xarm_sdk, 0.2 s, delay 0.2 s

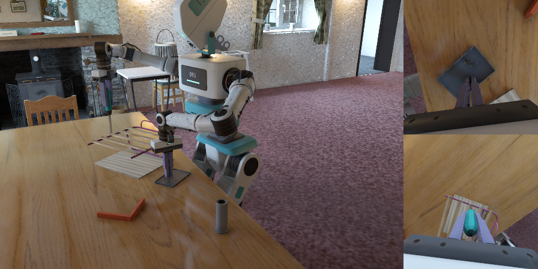R 470 -258 1037, 1 1 -100, -86 -50 -1, 28. L 375 117 775, 0 0 -100, 99 -16 0, 6. Base. Camera 1086 1335 1477, -56 -76 -35, -80 60 -2
right.set_servo_cartesian([469.9, -258.0, 1036.5, -179.5, 0.2, -59.9])
right.set_gripper_position(186)
left.set_servo_cartesian([375.0, 117.3, 775.2, -179.8, -0.3, 80.7])
left.set_gripper_position(39)
base.move(0.0, 0.0, 0.0)

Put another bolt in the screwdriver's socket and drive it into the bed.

right.set_servo_cartesian([468.6, -255.0, 1035.5, -179.8, -0.1, -59.9])
right.set_gripper_position(0)
left.set_servo_cartesian([376.2, 119.5, 776.1, -179.8, -0.3, 79.0])
left.set_gripper_position(0)
base.move(-0.2, 0.1, 0.0)
